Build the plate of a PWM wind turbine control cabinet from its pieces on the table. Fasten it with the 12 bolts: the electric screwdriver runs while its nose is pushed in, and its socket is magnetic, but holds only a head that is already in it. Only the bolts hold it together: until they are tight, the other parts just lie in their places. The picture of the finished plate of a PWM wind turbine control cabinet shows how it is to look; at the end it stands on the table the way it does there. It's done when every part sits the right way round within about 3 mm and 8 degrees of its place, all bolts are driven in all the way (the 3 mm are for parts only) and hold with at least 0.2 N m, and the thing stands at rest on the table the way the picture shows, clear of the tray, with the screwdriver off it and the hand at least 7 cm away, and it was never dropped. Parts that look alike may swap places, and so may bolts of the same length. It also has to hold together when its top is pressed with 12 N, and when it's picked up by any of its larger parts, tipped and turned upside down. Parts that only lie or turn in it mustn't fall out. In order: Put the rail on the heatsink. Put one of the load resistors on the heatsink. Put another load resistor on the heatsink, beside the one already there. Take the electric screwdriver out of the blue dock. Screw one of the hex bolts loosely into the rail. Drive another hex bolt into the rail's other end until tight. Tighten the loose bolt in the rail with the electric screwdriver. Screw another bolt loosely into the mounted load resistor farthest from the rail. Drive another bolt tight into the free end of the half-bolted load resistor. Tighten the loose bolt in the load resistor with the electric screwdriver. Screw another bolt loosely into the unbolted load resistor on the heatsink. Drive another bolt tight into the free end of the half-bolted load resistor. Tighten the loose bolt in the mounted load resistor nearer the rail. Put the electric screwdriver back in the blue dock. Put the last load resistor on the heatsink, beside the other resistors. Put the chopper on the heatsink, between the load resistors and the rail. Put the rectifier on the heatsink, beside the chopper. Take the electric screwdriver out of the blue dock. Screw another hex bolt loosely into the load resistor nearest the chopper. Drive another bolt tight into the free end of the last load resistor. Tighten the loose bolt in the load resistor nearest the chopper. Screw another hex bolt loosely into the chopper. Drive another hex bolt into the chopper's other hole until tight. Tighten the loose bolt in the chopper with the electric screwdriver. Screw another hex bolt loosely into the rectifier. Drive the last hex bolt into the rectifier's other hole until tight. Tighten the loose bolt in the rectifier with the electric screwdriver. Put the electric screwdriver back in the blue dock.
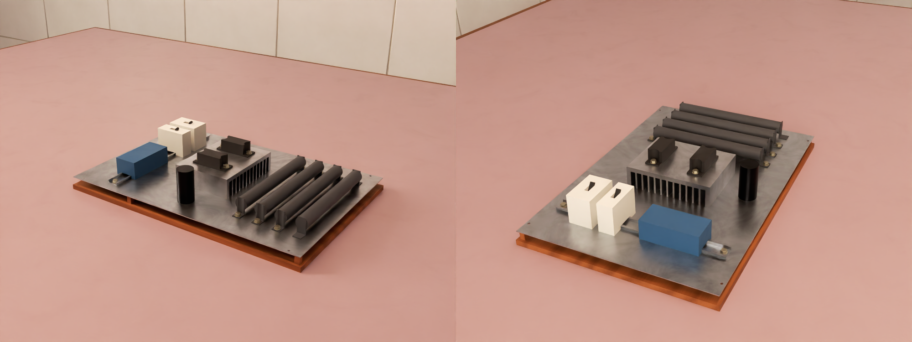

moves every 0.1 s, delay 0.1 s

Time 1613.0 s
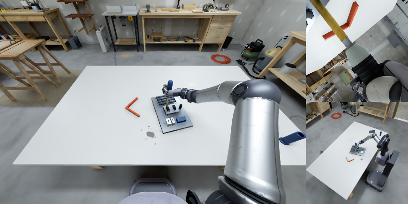C550 R524617377463508593409516462000t514555598i517560605m504532602r490544600e566553296 E500550

hold
R499497499
R499496499m500498499
R499495499
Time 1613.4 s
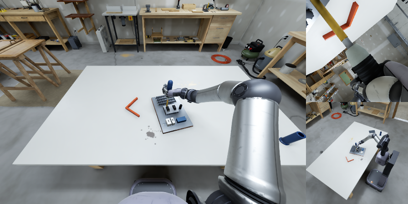C550 R524617377463508593409516462000t514555598i517560605m504532602r490544600e566553296 E500550

hold
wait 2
R499498498
R499499498
R498501498
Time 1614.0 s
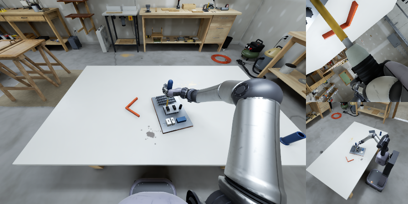C550 R524617377463507593409516462000t514555598i517560605m504532602r490544600e566552296 E500550

R498501498
R498501498
R499500498
hold
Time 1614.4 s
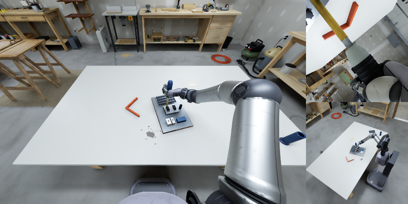C550 R523617377463507593409516462000t514555598i517560605m504532602r490544600e566553296 E500550

hold
R499499499
hold
hold
hold
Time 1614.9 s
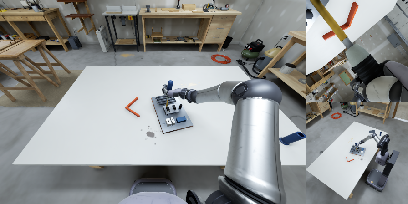C550 R524617377463508593409516462000t514555598i517560605m504532602r490544600e566553296 E500550

hold
Rt500510494
R499498499
R499497499
